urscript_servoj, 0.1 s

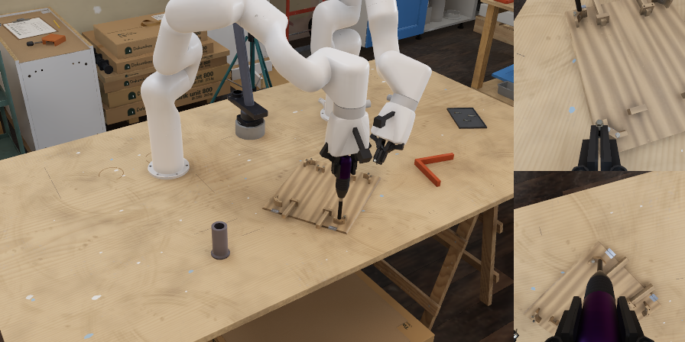R joints 30 20 -4 97 2 63 39, 564 -70 191, 0 1 -100, -23 -97 -1, 35. L joints -1 2 16 144 66 32 -117, 460 157 95, 15 -55 -82, -97 -26 0, 2. Camera 1516 -924 983, -71 45 -54, 53 85 0
servoj([0.5298, 0.3540, -0.0665, 1.6899, 0.0373, 1.0992, 0.6854]) # right
rq_move(155) # right
servoj([-0.0237, 0.0342, 0.2852, 2.5214, 1.1512, 0.5659, -2.0486]) # left
rq_move(250) # left

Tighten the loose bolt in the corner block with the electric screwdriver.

servoj([0.5254, 0.3514, -0.0659, 1.7006, 0.0445, 1.0891, 0.6781]) # right
rq_move(254) # right
rq_move(254) # left
